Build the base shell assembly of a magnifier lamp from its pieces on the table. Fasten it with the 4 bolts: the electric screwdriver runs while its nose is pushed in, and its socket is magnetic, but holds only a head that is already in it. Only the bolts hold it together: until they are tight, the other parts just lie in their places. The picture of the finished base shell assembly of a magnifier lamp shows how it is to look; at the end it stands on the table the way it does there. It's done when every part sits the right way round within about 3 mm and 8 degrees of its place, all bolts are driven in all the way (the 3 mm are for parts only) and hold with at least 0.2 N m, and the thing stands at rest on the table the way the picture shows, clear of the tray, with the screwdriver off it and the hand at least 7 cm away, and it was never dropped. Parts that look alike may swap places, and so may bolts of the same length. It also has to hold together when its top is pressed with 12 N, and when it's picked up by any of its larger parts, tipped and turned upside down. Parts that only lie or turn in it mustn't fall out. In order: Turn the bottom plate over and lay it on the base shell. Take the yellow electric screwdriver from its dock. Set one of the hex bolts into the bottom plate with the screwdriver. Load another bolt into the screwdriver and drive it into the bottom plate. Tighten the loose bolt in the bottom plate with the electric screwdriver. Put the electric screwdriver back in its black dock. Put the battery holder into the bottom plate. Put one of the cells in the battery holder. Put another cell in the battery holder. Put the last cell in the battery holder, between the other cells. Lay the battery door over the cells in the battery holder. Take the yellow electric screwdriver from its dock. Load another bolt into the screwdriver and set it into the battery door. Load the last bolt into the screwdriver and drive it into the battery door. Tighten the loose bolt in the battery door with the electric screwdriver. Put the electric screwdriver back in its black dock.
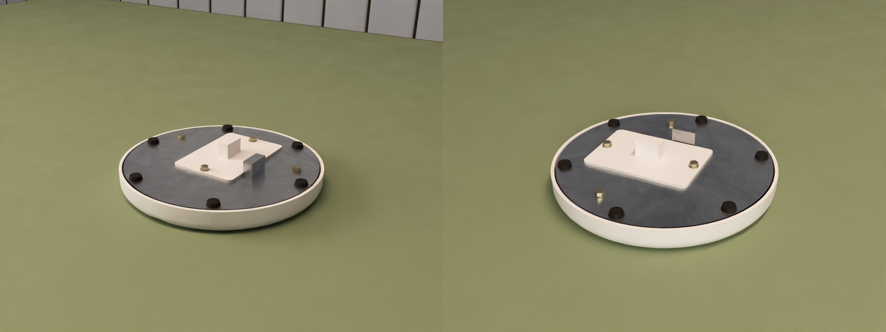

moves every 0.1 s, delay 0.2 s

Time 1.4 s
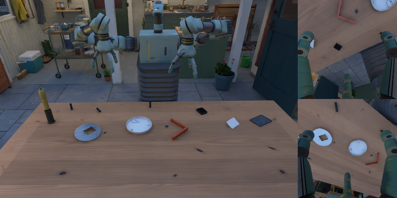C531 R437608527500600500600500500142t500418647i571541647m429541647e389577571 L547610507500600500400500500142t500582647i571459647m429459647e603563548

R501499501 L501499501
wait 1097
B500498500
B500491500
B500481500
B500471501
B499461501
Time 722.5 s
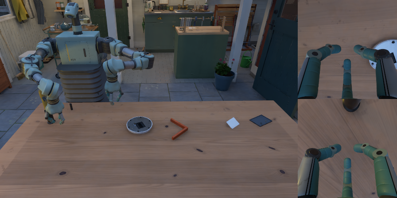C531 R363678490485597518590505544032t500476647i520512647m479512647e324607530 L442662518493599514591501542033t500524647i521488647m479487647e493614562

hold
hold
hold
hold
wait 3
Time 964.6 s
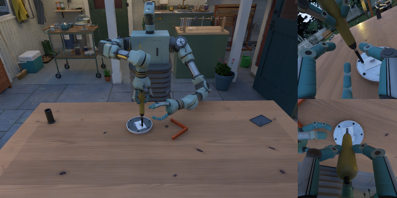C531 R486643487497600505404496526023t500479646i518509645m484509646e438585534 L502662489406500466466499594058t500537647i532482647m468481647e592670571

Rt502531481
Rt502531481
Rt502531481
Rt502531481
Rt502531481
Rt502531481
Rt502531481
Rt502531481
Rt502531481
Rt502531481
Rt502531481
Rt502531481
Rt502531481
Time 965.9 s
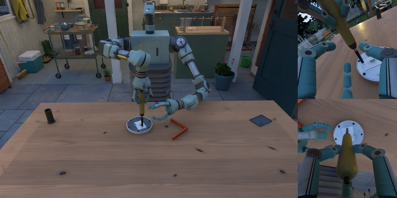C531 R486643487497600505404496526023t500479646i518509645m484509646e438585534 L502662489406500466466499594058t500537647i532482647m468481647e592670571

Rt502531481
Rt502531481
Rt502531481
Rt502531481
Rt502531481
Rt502531481
Rt502531481
Rt502531481
Rt502531481
Rt502531481
Rt502531481
Rt502531481
Rt502531481
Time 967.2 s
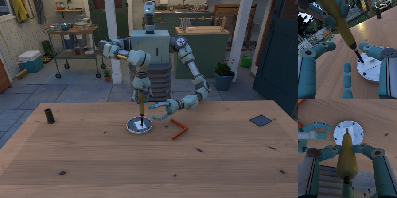C531 R486643487497600505404496526023t500479646i518509645m484509646e438585534 L502662489406500466466499594058t500537647i532482647m468481647e592670571

Rt502531481
Rt502531481
Rt502531481
Rt502531481
Rt502531481
Rt502531481
Rt502531481
Rt502531481
Rt502531481
Rt502531481
Rt502531481m530481478
Rt502531481
Rt502531481
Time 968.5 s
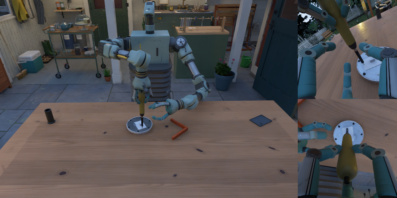C531 R486643487497600505404496526023t500479646i518509645m484509646e438585534 L502662489406500466466499594058t500537647i532482647m468481647e592670571

Rt502531481
Rt502531481
Rt502531481
Rt502531481
Rt502531481
Rt502531481
Rt502531481
Rt502531481
Rt502531481
Rt502531481
Rt502531481
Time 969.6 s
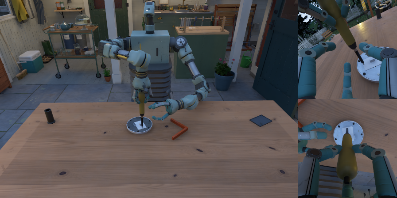C531 R486643487497600505404496526023t500479646i518509645m484509646e438585534 L502662489406500466466499594058t500537647i532482647m468481647e592670571

Rt502531481
Rt502531481
Rt502531481
Rt502531481
Rt502531481
Rt502531481
Rt502531481
Rt502531481
Rt502531481
Rt502531481
Rt502531481
Rt502531481
Rt502531481
Rt502531481
Rt502531481
Rt502531481
Rt502531481
Rt502531481
R499498502t502531481
R499499502t502531481
Rt502531481
R499499502t502531481
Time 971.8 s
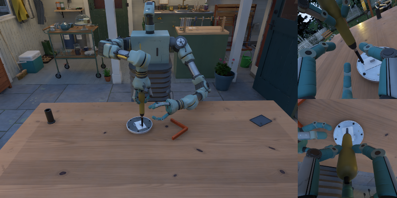C531 R486643487497600505404496526023t500479646i518509645m484509646e438585534 L502662489406500466466499594058t500537647i532482647m468481647e592670571

R499499502t502531481m529481478
Rt502531481
Rt502531481
Rt502531481
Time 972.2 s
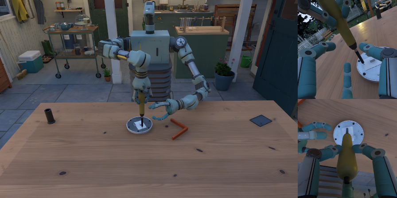C531 R486644487497600505404496526023t500479646i518509645m484509646e437585533 L502662489406500466466499594058t500537647i532482647m468481647e592670571

R500499502t502531481
Rt502531481
R501499502t502531481i466478471
Rt502531481
R500499502t502531481
Rt502531481
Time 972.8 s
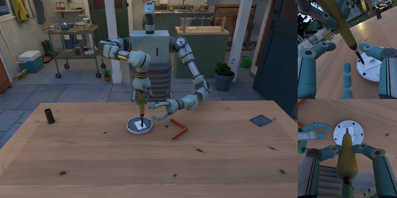C531 R486644487497600505404496526023t500479646i518509645m484509646e437585533 L502662489406500466466499594058t500537647i532482647m468481647e592670571

Rt502531481
Rt502531481m530482478
Rt502531481
Rt502531481i466478472
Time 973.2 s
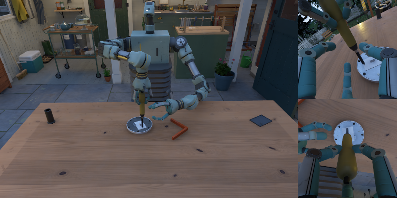C531 R487645487497600505404496526023t500479646i517509645m484509646e438586533 L502662489406500466466499594058t500537647i532482647m468481647e592670571

Rt502531481
Rt502531481
Rt502531481
Rt502531481
Rt502531481
Rt502531481
Rt502531481
Rt502531481
Rt502531481
Rt502531481
Rt502531481
Rt502531481
Rt502531481
Rt502531481
Rt502531481
Rt502531481
Rt502531481
Rt502531481
Rt502531481
Rt502531481
Rt502531481
Rt502531481
Rt502531481
Rt502531481
Rt502531481
Rt502531481
Rt502531481
Rt502531481
Rt502531481
Rt502531481
Rt502531481
Rt502531481
Rt502531481
Rt502531481
Rt502531481
Rt502531481
Rt502531481
Rt502531481
Rt502531481
Rt502531481
Rt502531481
Rt502531481
Rt502531481
Rt502531481i467477472m529482479
Rt502531481
Rt502531481
R500496501t502531481
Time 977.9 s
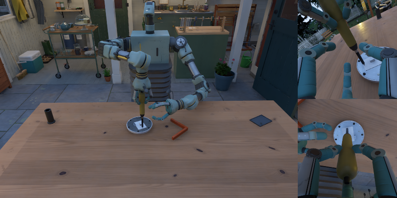C531 R487645487497600505404496526023t500479646i518509645m484509646e438586533 L502662489406500466466499594058t500537647i532482647m468481647e592670571

Rt502531481
Rt502531481
R499497502t502531481
Rt502531481
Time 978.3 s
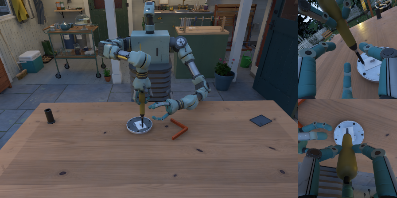C531 R487644487497600505404496526023t500479646i518509645m484509646e438585533 L502662489406500466466499594058t500537647i532482647m468481647e592670571

Rt502531481
R500498501t502531481
Rt502531481
R500499501t502531481
Rt502531481
R499500502t502531481
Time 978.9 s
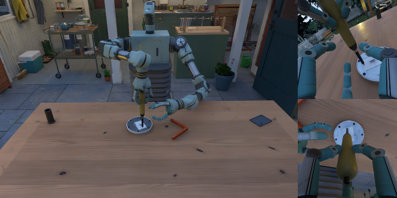C531 R487644487497600505404496526023t500479646i518509645m484509646e438585533 L502662489406500466466499594058t500537647i532482647m468481647e592670571

Rt502531481
Rt502531481
Rt502531481
Rt502531481
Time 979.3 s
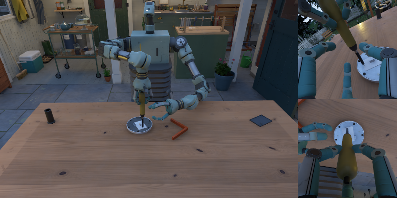C531 R487645487497600505404496526023t500479646i518509645m484509646e438586533 L502662489406500466466499594058t500537647i532482647m468481647e592670571

Rt502531481
Rt502531481
Rt502531481
Rt502531481
Rt502531481
Rt502531481
Rt502531481
Rt502531481
Rt502531481
Rt502531481
Rt502531481
Rt502531481i466478473
Rt502531481
Rt502531481
Rt502531481i466478472
Rt502531481
Rt502531481
Rt502531481
Rt502531481
Rt502531481
Rt502531481
Rt502531481
Rt502531481
Rt502531481
Rt502531481
Rt502531481
Rt502531481
Rt502531481
Rt502531481
Rt502531481
Rt502531481
Rt502531481m529483479
Rt502531481
Rt502531481i467478473
Rt502531481
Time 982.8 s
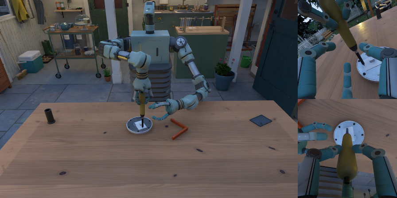C531 R487645487497600505404496526023t500480646i518509645m484509646e438586533 L502662489406500466466499594058t500537647i532482647m468481647e592670571

Rt502531481
Rt502531481m529482479
Rt502531481
Rt502531481
Rt502531481
Rt502531481
Rt502531481
Rt502531481
Rt502531481
Rt502531481
Rt502531481
Rt502531481
Rt502531481
R499498502t502531481
Rt502531481
R499499502t502531481
R499500502t502531481
R499500502t502531481
R499500502t502531481
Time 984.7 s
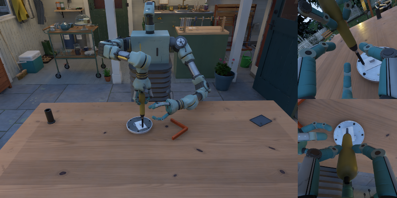C531 R487645487497600505404496526023t500480646i518509645m484509646e438586533 L502662489406500466466499594058t500537647i532482647m468481647e592670571

R499500502t502531481
Rt502531481
Rt502531481
Rt502531481
Rt502531481
Rt502531481m528482479
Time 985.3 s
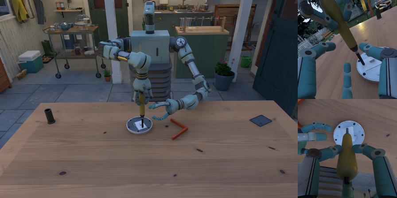C531 R487646487497600505404496526023t500480646i518509645m484509646e437586533 L502662490406500466466499594058t500537647i532482647m468481647e592670571

Rt502531481
Rt502531481i466478472
Rt502531481
Rt502531481
Rt502531481
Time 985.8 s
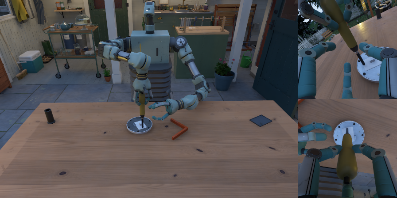C531 R487646487497600505404496526023t500480646i517509645m484509646e437586533 L502662489406500466466499594058t500537647i532482647m468481647e592670570

Rt502531481
Rt502531481
Rt502531481
Rt502531481
Rt502531481
Rt502531481
Rt502531481
Rt502531481
Rt502531481
Rt502531481m529483479
Rt502531481
Rt502531481
Rt502531481i467477473
Rt502531481
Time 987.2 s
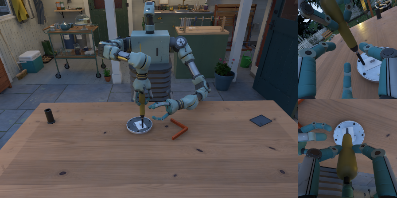C531 R487646487497600505404496526023t500480646i517509645m484509646e438586533 L502662489406500466466499594058t500537647i532482647m468481647e592670570

Rt502531481
Rt502531481i467478473
Rt502531481
Rt502531481
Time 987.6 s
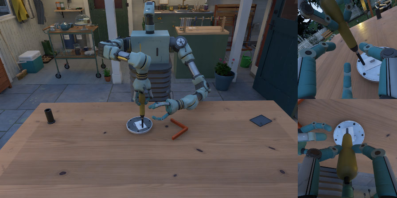C531 R487646487497600505404496526023t500480646i518509645m484509646e438586533 L502662489406500466466499594058t500537647i532482647m468481647e592670570

Rt502531481
Rt502531481
Rt502531481
Rt502531481
Rt502531481m528482479
Rt502531481
Rt502531481
Rt502531481i466478473
Rt502531481
Rt502531481
Rt502531481
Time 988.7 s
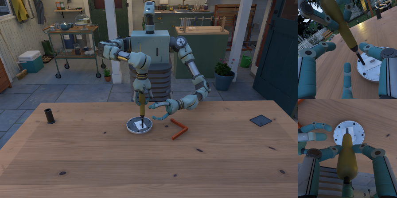C531 R487646487497600505404496526023t500480646i518509645m484509646e438586533 L502662489406500466466499594058t500537647i532482647m468481647e592670570

Rt502531481
Rt502531481
Rt502531481
Rt502531481
Rt502531481
Rt502531481
Rt502531481
Rt502531481
Rt502531481
Rt502531481
Rt502531481
Rt502531481
Rt502531481
Rt502531481
Rt502531481
Rt502531481
Rt502531481
Rt502531481
R499499502t502531481
Rt502531481
R499500502t502531481
R499501501t502531481
Rt502531481i466477472
R499502501t502531481
R499503502t502531481i467477473
R499503502t502531481
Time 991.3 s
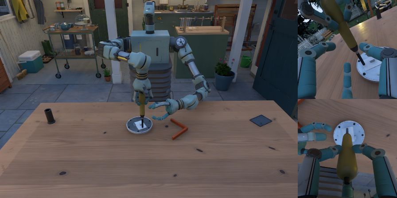C531 R487646487497600505404496526023t500480645i517509645m484509646e437587533 L502662490406500466466499594058t500537647i532482647m468481647e592670570

Rt502531481
Rt502531481
Rt502531481
Rt502531481
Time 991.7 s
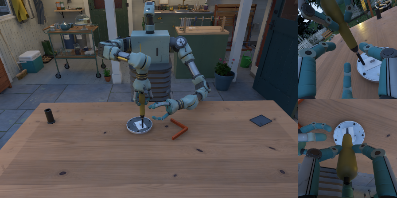C531 R487647487497600505404496526023t500480645i518509645m484509646e437587533 L502662490406500466466499594058t500537647i532482647m468481647e592670570

Rt502531481
Rt502531481
Rt502531481
Rt502531481
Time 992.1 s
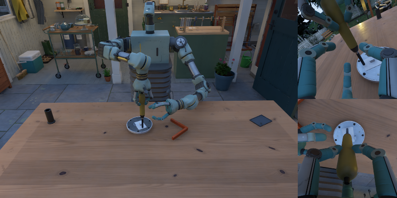C531 R487647487497600505404496526023t500480645i518509645m484509646e437587533 L502662489406500466466499594058t500537647i532482647m468481647e592670570

Rt502531481i467478473
Rt502531481
Rt502531481
Rt502531481
